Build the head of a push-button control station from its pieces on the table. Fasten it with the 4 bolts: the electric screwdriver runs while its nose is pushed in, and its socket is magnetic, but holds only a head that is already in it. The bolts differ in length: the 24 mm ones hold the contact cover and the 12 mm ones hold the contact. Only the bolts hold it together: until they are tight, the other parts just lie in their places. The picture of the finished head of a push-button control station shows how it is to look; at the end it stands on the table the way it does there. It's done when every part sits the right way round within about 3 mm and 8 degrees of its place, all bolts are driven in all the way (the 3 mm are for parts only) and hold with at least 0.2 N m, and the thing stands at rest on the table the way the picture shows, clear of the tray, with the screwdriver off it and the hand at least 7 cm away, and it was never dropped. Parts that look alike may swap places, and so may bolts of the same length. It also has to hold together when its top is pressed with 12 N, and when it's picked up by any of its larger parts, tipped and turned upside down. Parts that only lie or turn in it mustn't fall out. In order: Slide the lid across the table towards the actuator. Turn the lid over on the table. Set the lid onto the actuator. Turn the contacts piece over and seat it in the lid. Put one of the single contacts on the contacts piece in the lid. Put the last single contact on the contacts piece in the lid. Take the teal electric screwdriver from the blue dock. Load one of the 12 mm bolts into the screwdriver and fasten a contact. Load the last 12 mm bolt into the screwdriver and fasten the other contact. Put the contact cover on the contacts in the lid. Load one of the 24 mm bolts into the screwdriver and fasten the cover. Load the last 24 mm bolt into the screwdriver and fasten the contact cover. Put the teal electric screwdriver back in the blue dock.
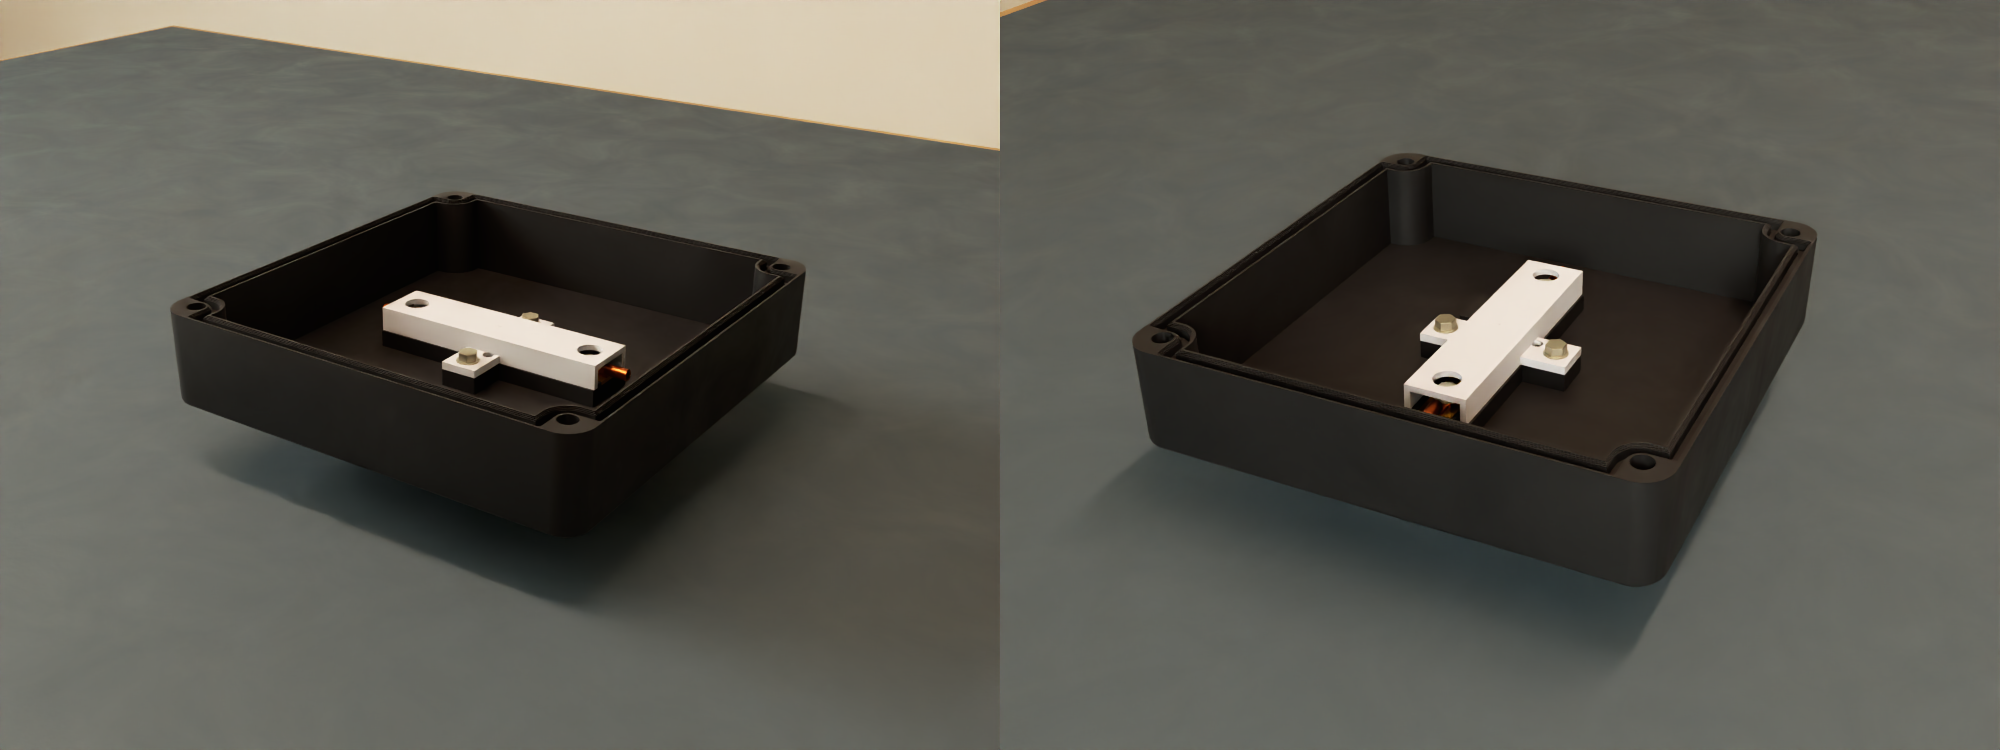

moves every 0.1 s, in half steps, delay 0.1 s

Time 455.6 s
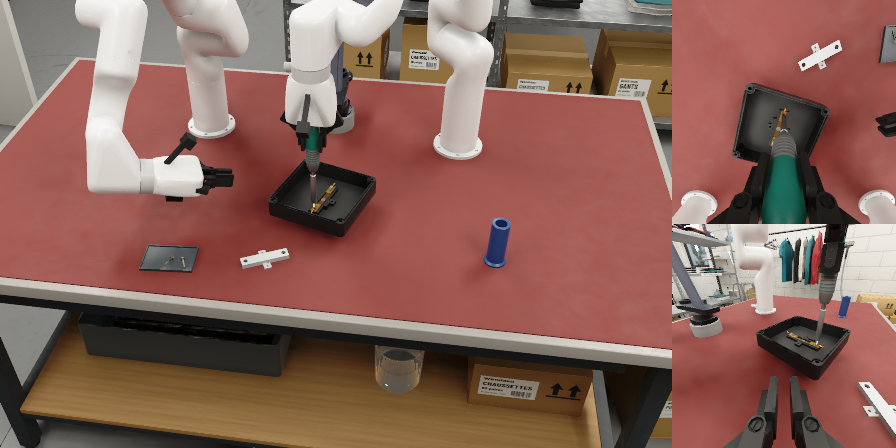C540 R438750583593523527528500404012e402655630 L486722575500600500401500515030e565638643

hold
hold
hold
hold
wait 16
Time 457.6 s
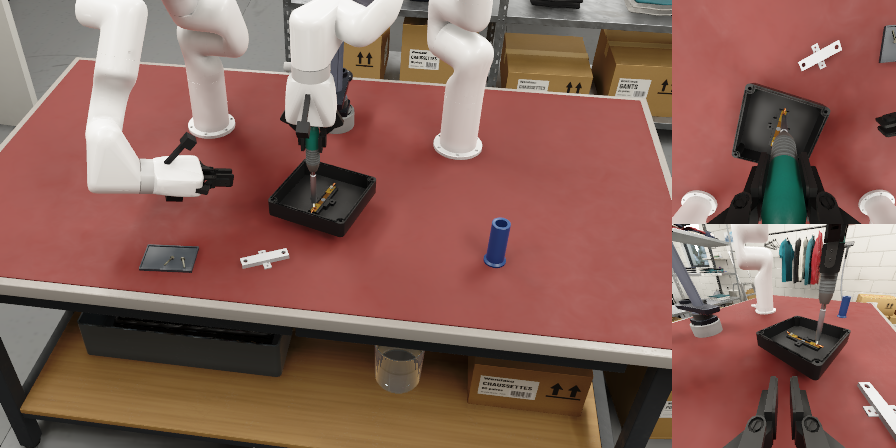C540 R438750583593523527528500404012e402655630 L486722575500600500401500515030e565638643

hold
hold
hold
hold
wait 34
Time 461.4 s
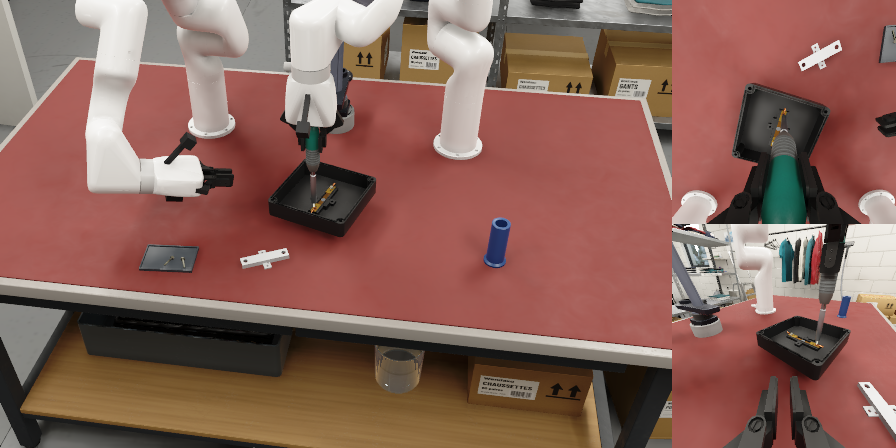C540 R438750583593523527528500404012e402655630 L486722575500600500401500515030e565638643

hold
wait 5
R500500500498500502488
R502500502493500509500 L502500502498500500500
R506502501488500517500 L504502502
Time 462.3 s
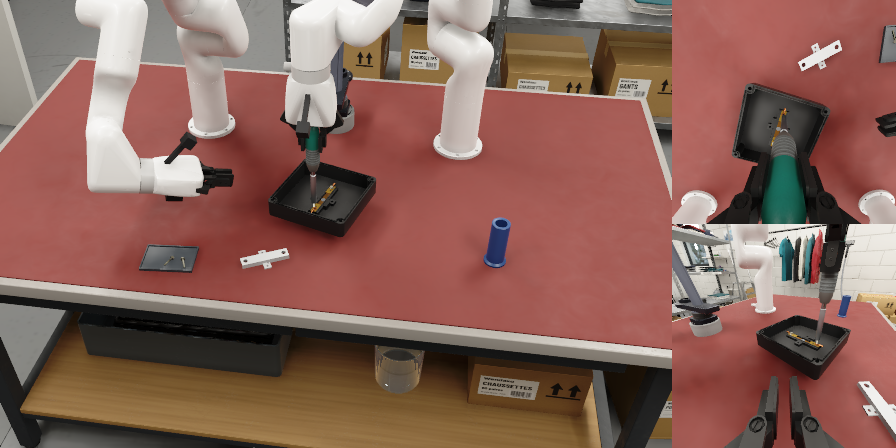C540 R438750583593524527528500404007e402655630 L486722575500600500401500515030e565638643

R512502501480500528500 L502500502498500502500
R516502501470500541500 L502500500
R524502500457498554500
R530504503450496563500 L500502500
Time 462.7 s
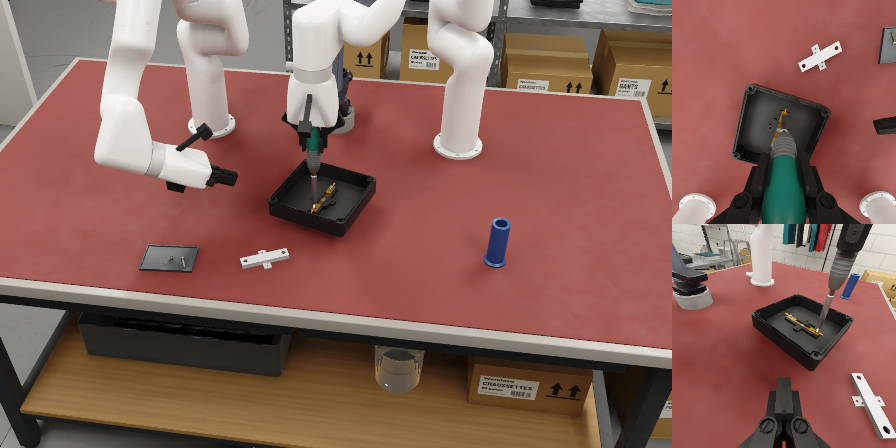C540 R440751583584550521530489405000e408647641 L487723575499600499401499515030e566638644

R541500504444490567500 L500502500
R545502508444486567500 L500502500
R557500509444476567500 L500502500
R567498508444466567500 L500502500
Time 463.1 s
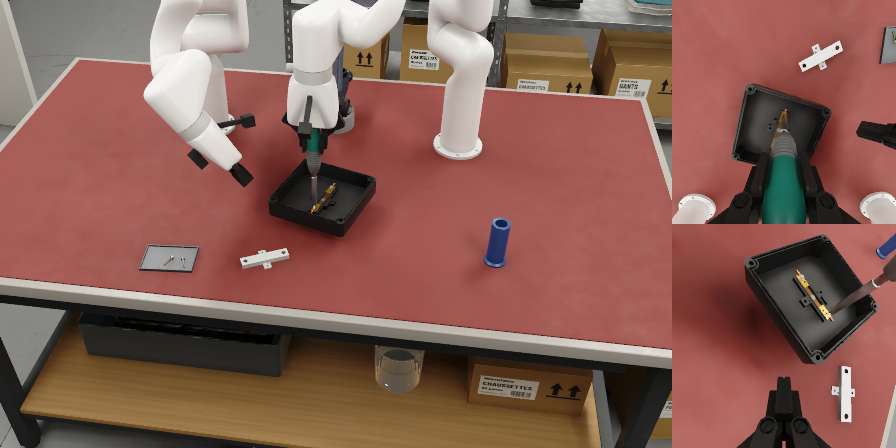C540 R449752584551586499548471417000e415637667 L487723575499600499401499515030e566638644

R579492507448458565500
R581492509457456558500
R587492510463454556500
R579496511471454555500
